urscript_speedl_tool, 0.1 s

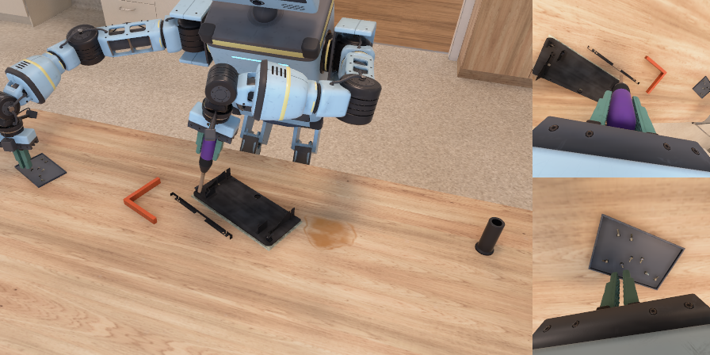R -735 906 1120, 1 100 -3, 99 -1 -12, 8. L -135 697 920, -22 97 12, -92 -25 29, 34. Base. Camera 942, 1 65 76, 100 -1 0

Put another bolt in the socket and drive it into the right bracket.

speedl(in_tool([0.002, 0.016, 0.035, -0.01, 0.00, -0.33]), a=5) # right
rq_move(234) # right
speedl(in_tool([0.000, 0.000, 0.000, 0.00, 0.00, 0.00]), a=5) # left
rq_move(196) # left
set_base([0.000, 0.000, 0.00])
